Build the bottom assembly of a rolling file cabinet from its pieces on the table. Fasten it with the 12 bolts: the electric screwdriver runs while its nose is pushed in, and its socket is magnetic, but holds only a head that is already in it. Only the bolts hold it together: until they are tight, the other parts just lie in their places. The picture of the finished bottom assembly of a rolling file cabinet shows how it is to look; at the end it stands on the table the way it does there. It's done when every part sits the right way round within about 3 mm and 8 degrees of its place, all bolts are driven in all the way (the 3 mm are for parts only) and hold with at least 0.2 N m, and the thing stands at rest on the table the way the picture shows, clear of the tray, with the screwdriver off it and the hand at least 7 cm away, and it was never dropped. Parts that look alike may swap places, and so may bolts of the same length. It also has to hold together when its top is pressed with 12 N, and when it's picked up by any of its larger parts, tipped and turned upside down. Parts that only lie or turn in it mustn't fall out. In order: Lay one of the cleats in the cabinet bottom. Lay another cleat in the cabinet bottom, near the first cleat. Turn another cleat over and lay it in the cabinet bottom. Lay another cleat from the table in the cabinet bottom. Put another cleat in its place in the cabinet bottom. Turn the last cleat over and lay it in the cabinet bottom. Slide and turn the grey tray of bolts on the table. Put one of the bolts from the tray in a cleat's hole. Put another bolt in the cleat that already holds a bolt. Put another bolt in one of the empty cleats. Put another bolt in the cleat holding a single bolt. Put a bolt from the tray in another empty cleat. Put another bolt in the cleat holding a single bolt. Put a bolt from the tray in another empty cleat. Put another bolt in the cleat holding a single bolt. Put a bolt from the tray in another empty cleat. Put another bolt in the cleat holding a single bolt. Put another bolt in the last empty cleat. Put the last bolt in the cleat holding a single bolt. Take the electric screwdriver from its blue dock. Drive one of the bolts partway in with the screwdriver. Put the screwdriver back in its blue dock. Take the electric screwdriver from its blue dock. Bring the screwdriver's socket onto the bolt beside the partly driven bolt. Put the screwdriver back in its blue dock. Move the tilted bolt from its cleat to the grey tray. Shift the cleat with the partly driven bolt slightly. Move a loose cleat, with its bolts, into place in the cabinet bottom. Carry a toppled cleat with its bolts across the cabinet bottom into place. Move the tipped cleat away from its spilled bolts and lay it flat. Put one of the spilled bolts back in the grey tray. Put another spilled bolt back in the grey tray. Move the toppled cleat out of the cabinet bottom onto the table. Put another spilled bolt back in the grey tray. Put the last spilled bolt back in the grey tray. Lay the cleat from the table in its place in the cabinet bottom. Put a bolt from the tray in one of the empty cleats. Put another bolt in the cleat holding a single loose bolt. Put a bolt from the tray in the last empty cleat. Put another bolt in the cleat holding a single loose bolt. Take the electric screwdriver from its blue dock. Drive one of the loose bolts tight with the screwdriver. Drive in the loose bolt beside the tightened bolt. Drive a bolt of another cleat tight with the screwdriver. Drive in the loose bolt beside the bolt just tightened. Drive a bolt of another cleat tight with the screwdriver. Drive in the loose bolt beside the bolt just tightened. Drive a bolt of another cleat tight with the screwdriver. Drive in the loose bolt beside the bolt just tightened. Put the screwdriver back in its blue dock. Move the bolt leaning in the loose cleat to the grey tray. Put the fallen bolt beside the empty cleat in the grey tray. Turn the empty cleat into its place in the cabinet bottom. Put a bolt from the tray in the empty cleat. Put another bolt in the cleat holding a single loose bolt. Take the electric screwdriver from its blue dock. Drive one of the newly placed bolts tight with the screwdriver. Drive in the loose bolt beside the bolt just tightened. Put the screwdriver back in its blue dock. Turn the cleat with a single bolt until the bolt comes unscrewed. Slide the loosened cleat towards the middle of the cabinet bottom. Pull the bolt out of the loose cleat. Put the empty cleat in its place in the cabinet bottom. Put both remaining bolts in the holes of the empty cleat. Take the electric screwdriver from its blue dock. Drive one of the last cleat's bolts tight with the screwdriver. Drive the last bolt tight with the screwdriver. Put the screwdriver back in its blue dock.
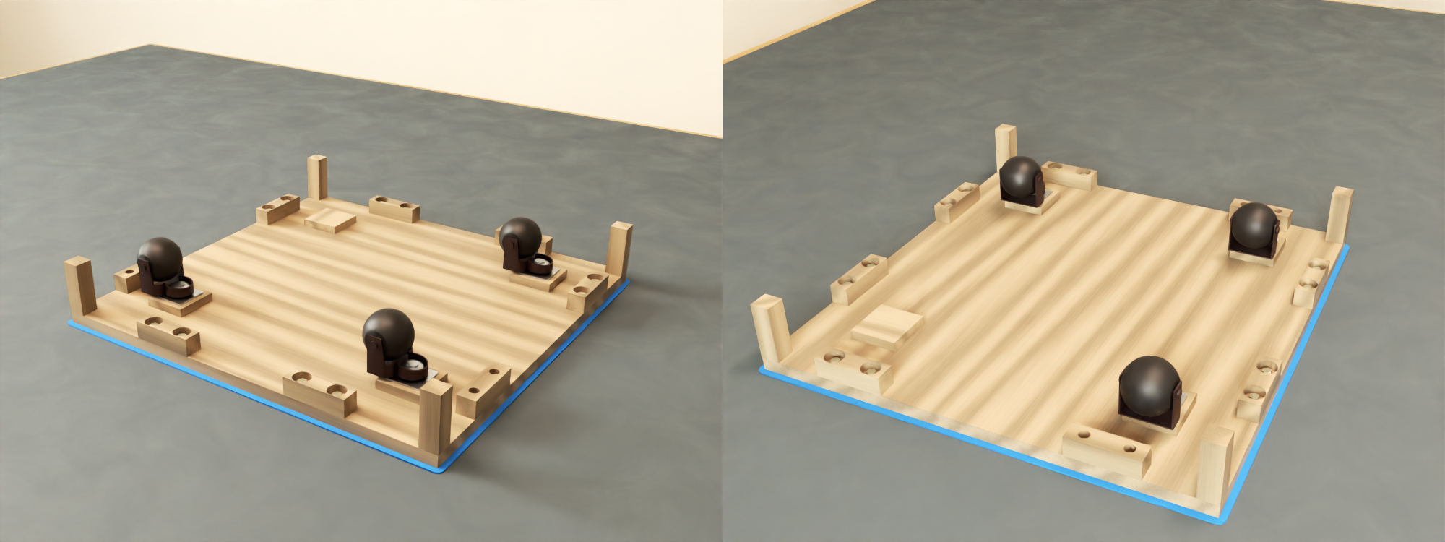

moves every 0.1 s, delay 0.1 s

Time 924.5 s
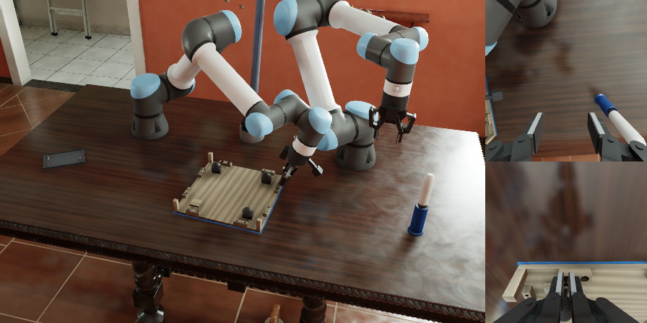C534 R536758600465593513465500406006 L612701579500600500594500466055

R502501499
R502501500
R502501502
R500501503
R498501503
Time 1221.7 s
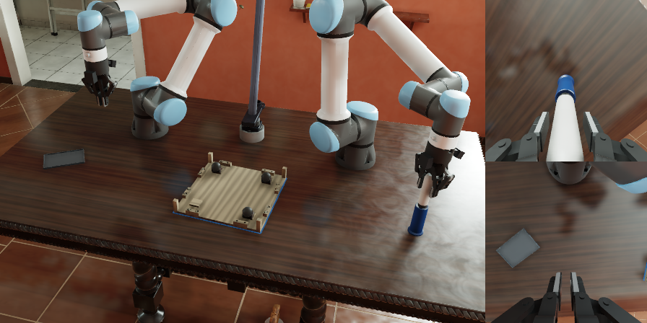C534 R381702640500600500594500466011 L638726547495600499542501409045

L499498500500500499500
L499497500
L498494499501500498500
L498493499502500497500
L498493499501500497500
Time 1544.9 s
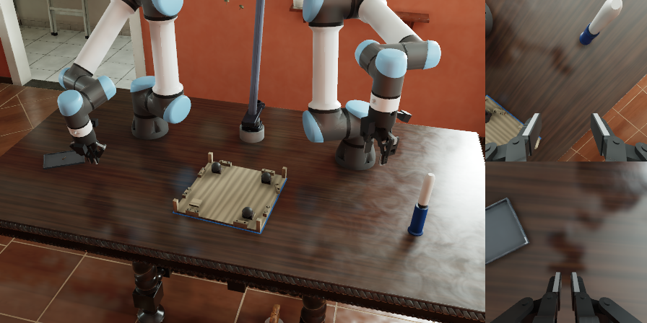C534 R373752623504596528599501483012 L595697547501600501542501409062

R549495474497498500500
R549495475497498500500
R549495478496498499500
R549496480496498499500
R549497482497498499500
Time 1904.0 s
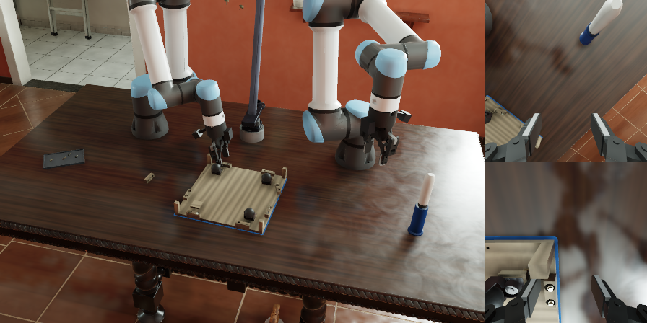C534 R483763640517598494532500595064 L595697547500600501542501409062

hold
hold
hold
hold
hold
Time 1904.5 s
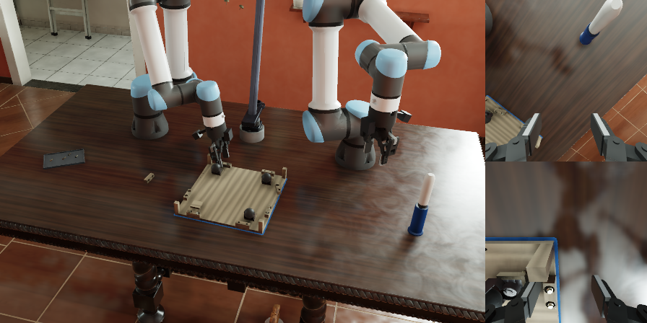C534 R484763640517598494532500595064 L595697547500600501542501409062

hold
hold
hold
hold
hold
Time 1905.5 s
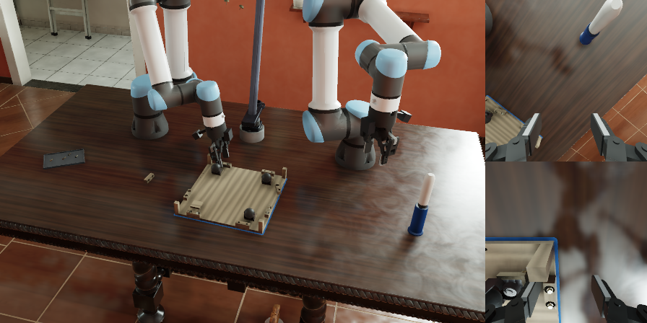C534 R484763640517598494532500595064 L595697547500600501542501409062

hold
hold
hold
hold
hold
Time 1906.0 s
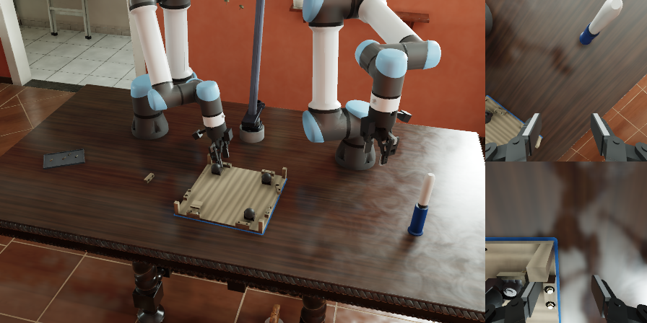C534 R484763640517598494532500595064 L595697547500600501542501409062

hold
hold
hold
hold
hold
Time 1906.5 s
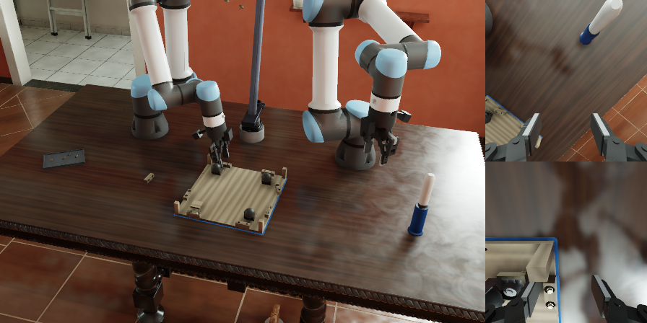C534 R484763640517598494532500595064 L595697547500600501542501409062

hold
hold
hold
hold
hold
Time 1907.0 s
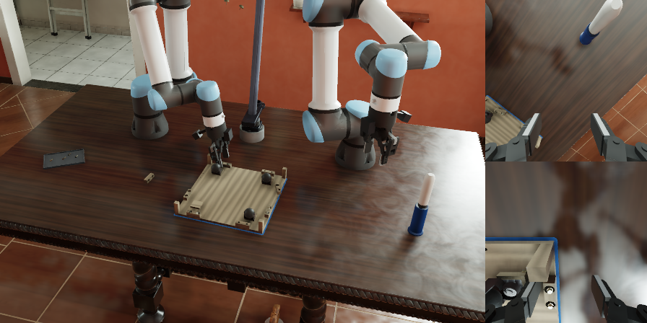C534 R484763640517598494532500595064 L595697547500600501542501409062

hold
hold
hold
hold
hold
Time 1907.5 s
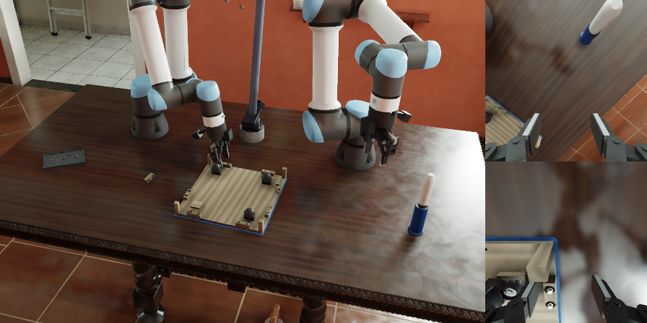C534 R484763640517598494532500595064 L595697547500600501542501409062

hold
hold
hold
hold
hold
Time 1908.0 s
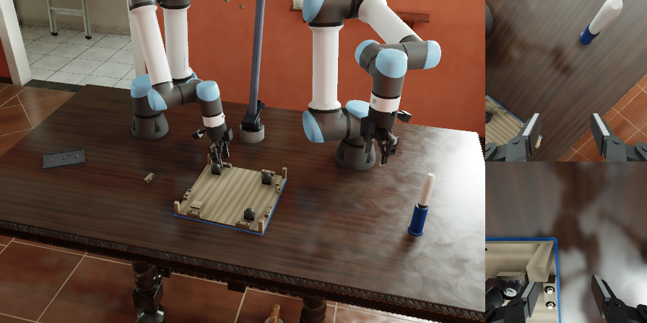C534 R484763640517598494532500595064 L595697547500600501542501409062

hold
hold
hold
hold
hold
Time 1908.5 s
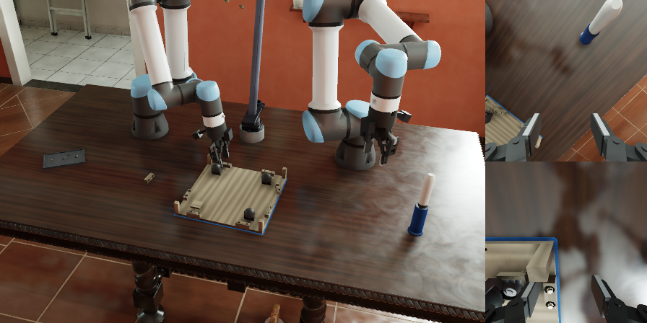C534 R484763640517598494532500595064 L595697547500600501542501409062

hold
hold
hold
hold
hold
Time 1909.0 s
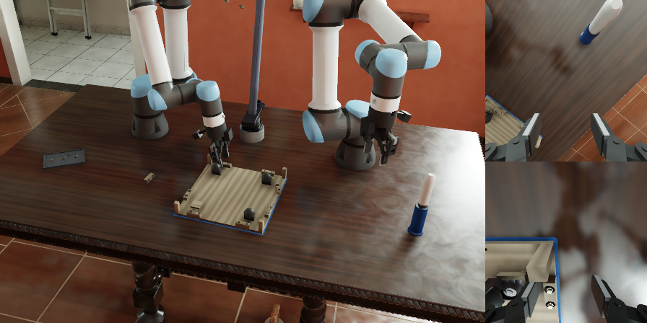C534 R484763640517598494532500595064 L595697547500600501542501409062

hold
hold
hold
hold
R499500500
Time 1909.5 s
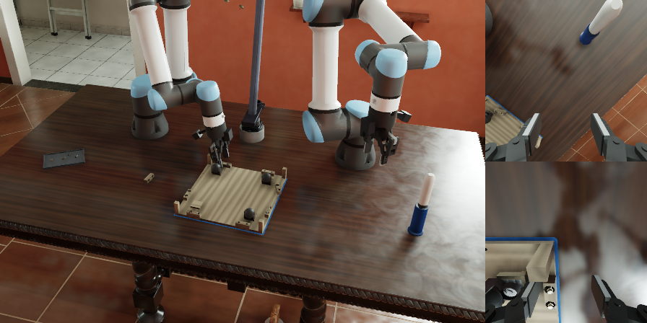C534 R484763640517598494532500595064 L595697547500600501542501409062

R497500501
R496500501
R496500501
R495500501
R495500502
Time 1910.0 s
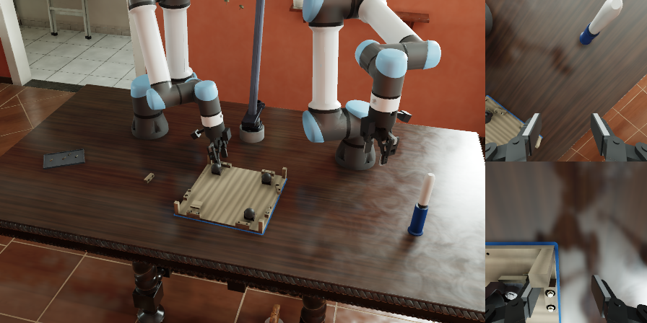C534 R482763640517598494532500595064 L595697547500600501542501409062

R495500502
R495500502
R496500501
R496500501
R496500502
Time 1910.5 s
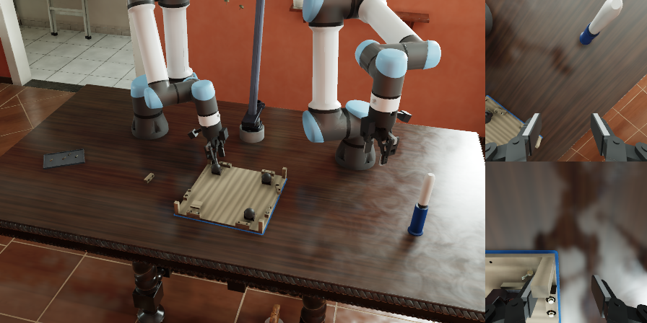C534 R479763641517598494532500595064 L595697547500600501542501409062

R496500502
hold
R499500500
hold
hold
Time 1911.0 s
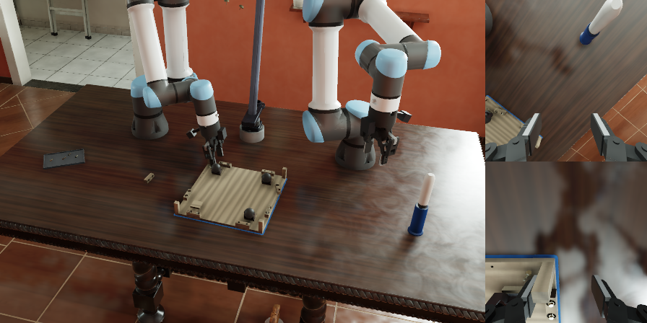C534 R478763642517598494532500595064 L595697547500600501542501409062

hold
hold
hold
hold
hold
hold
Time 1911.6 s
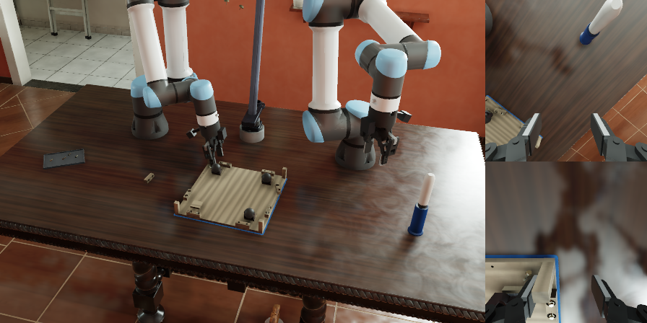C534 R478763642517598494532500595064 L595697547500600501542501409062

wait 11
R501497499
R502494498
R502490498
R500487498
R499485498
R499485498
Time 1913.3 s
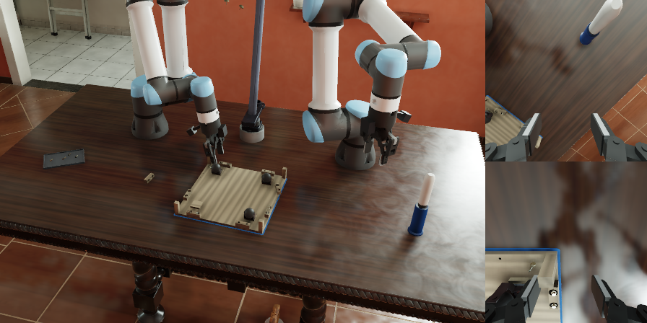C534 R478758641517598494532501595064 L595697547500600501542501409062

R499485499
R499485499500499500462
R499487496
R497491494
R495494492
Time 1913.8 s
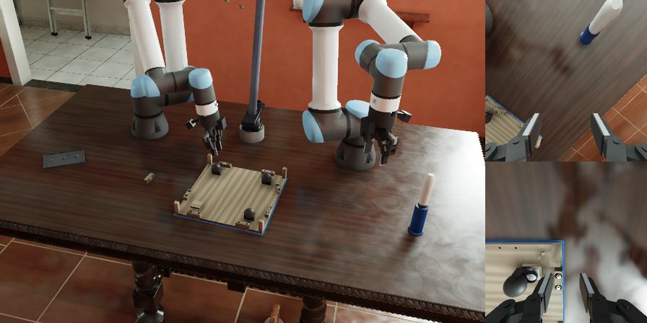C534 R478751639517598494531501595026 L595697547500600501542501409062

R493496489
R492497488
R492498488
R493499490
R495499494
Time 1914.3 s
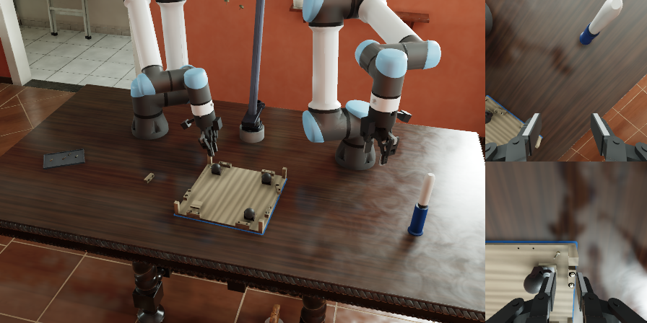C534 R474749634517598494531500595026 L595697547500600501542501409062

R497499496
hold
hold
hold
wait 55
R500499500500501501500
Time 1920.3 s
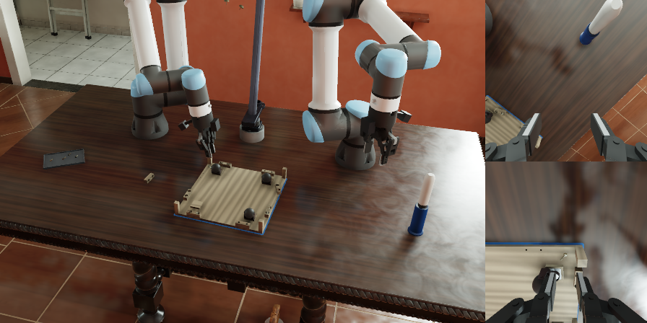C534 R473748632517598494531501595026 L595697547500600501542501409062

R500497500501503501500
R500495500501505501500
R500493499501508502500
R500492498501511503486
R499494498502514504500
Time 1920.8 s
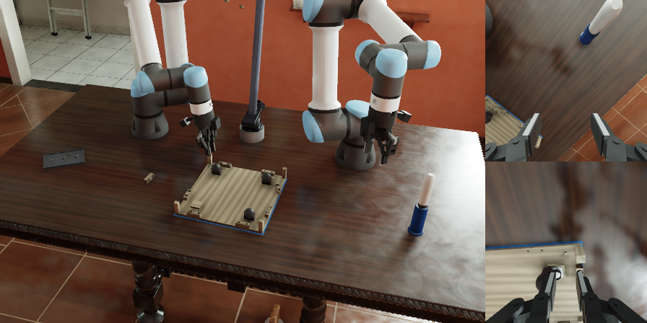C534 R473746632513599494543500590012 L595697547500600501542501409062

R499499498502516504500
R499506499503517504500
R499511499503517504500
R500514499503516504500
R500514499503515504500
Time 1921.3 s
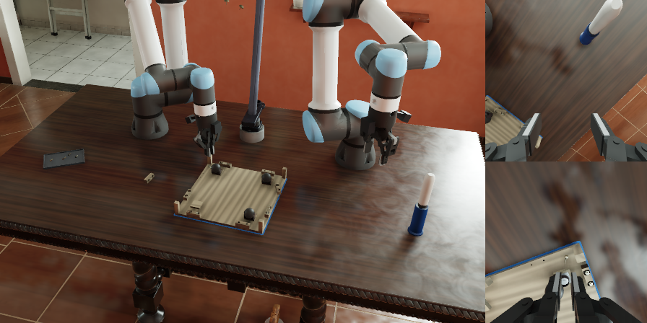C534 R472749631504600497568500573012 L595697547500600501542501409062

R500512500503513503500
R499510500502511502500
R499507500501507501500
R500504500501504500500
hold
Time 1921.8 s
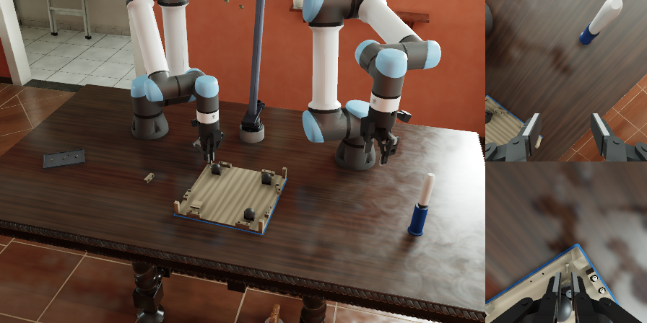C534 R472754631500600500580500560012 L595697547500600501542501409062

hold
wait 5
R500502500
R500504500
R500505500
R500505500
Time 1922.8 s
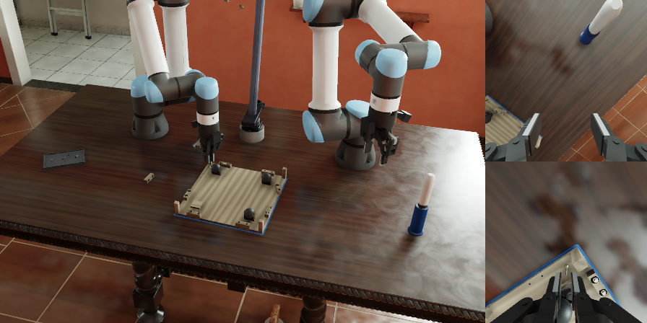C534 R472755631500600500580500560012 L595697547500600501542501409062

R500505500
R499506500
R499506500
R500506500
R500505500
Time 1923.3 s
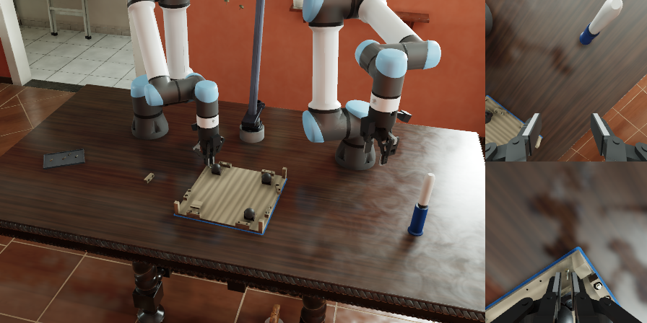C534 R472758631500600500580500560012 L595697547500600501542501409062

R500505501
R500505500
R500506500
R500506500
R500505500
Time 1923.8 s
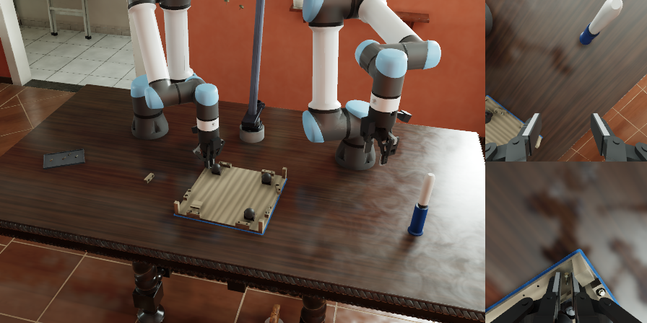C534 R472761631500600500580500560012 L595697547500600501542501409062

R500500500
hold
hold
hold
hold
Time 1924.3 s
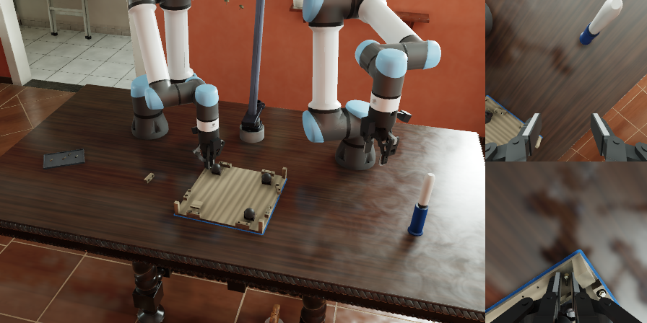C534 R472761631500600500580499560012 L595697547500600501542501409062

hold
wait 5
R500499500500500500488
hold
hold
hold
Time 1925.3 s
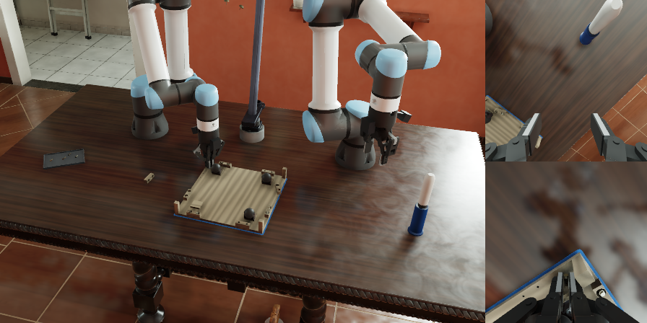C534 R472761631500600500580500560006 L595697547500600501542501409062

hold
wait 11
R500498500
R500494500
R499489500500501500500
R497485501500502501500
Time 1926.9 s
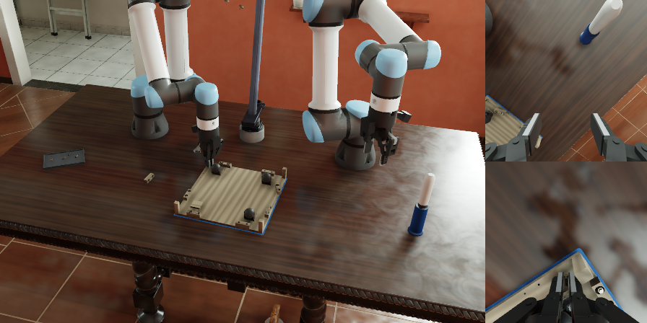C534 R472759631501600500581500559006 L595697547500600501542501409062

R493483501500506501500
R488485501500510500500
R483489502500513500500
R479493503500516500500
R476496503500518500500
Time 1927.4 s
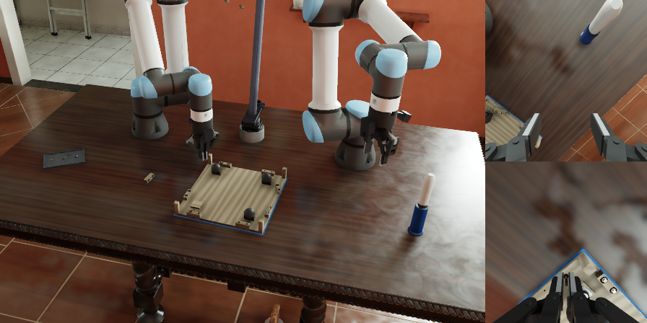C534 R464752632501600499591500542006 L595697547500600501542501409062

R476498502501519501500
R477498503501519501500
R477497503500519501500
R476496504500519501500
R476497504500519501500
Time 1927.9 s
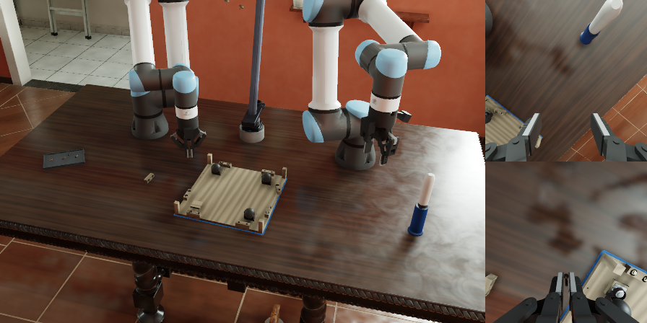C534 R451750634501600500600499507006 L595697547500600501542501409062

R476497503500519501500
R475496503500519501500
R475496503500519501500
R476497504501519501500
R475498504501519500500
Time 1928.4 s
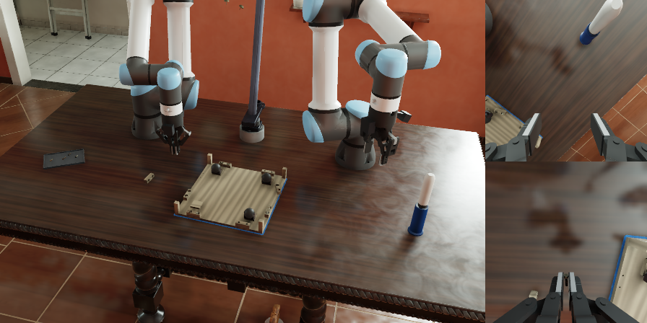C534 R438748636500600500596500471006 L595697547500600501542501409062

R475497504500519500500
R475497504500519501500
R476498503500519501500
R477499503500519501500
R477500503500519501500
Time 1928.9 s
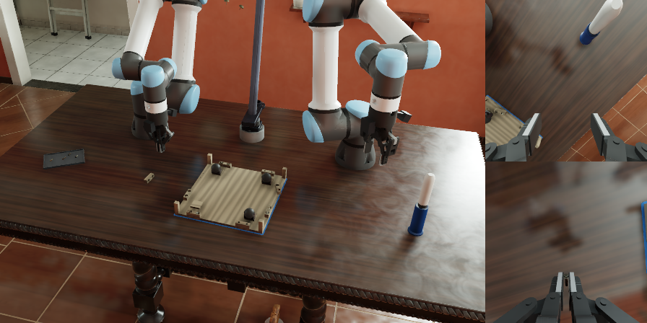C534 R426747638501600499582499442006 L595697547500600501542501409062

R476500503501519501500
R475500503501519500500
R476500502500519500500
R477499503500519501500
R477499503500519501500
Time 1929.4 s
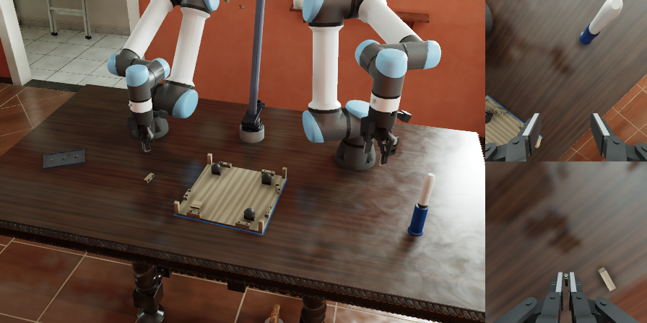C534 R411747640501600500553500415006 L595697547500600501542501409062

R476499503500519501500
R476500503500519501500
R475500503500519500500
R475501504501519500500
R476501504501519501500
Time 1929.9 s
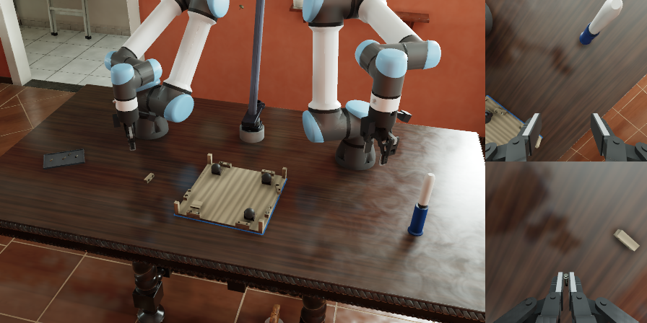C534 R398747641501600500519500402006 L595697547500600501542501409062

R476502504500519501500
R475503504500519500500
R476503503500519500500
R476502503500519501500
R476501504500519501500
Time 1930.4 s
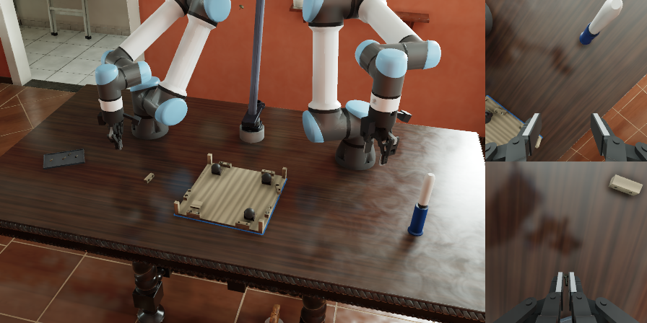C534 R385749644500600500483500401006 L595697547500600501542501409062

R476501505500519501500
R476502504500519501500
R476502503501519501500
R476503504501519500500
R475503504500519500500
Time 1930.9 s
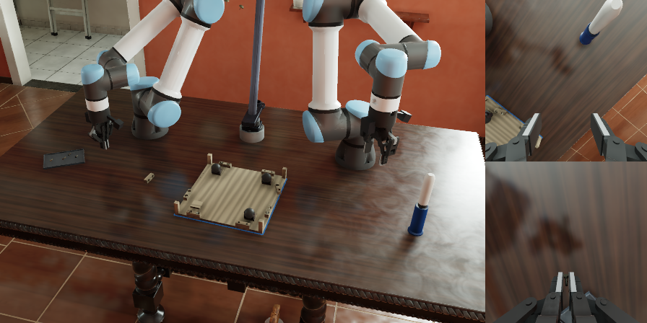C534 R372750646500600500449500414006 L595697547500600501542501409062

R476504503500519501500
R476504503500519501500
R476505503500519501500
R477506503500519501500
R477506503500519501500
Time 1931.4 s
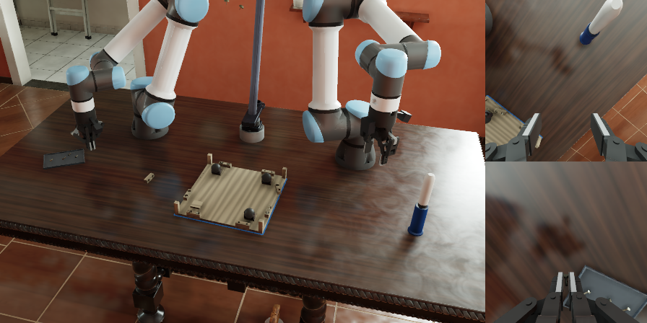C534 R359752648500600500422500438006 L595697547500600501542501409062

R477505503500518500500
R477505503500518500500
R477505503500519501500
R477505503500519501500
R477505503500519501500
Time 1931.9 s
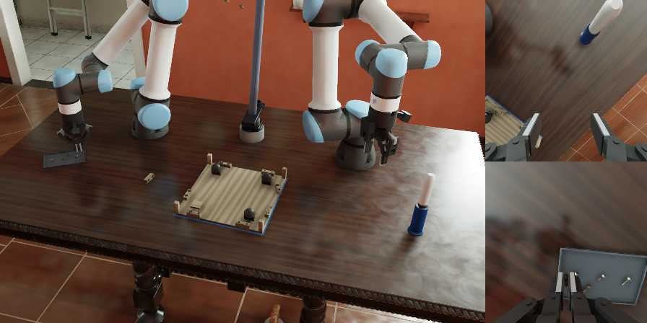C534 R346755649500600500405500469006 L595697547500600501542501409062

R477505503500519500500
R477505504500519500500
R476505504500519501500
R477505504500518501500
R478505503500517500500
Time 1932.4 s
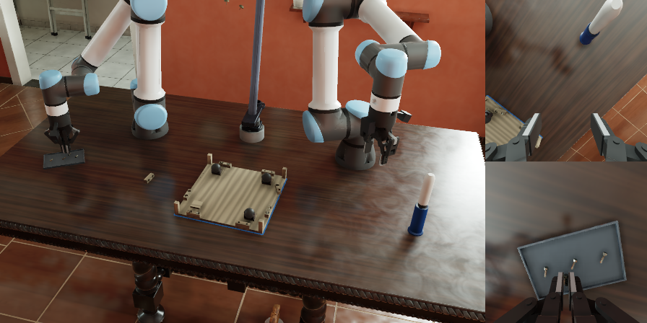C534 R334758651500600500400500501006 L595697547500600501542501409062

R481505502500515500500
R486503501500511501500
R491501501500508501500
R495500500
R498500500
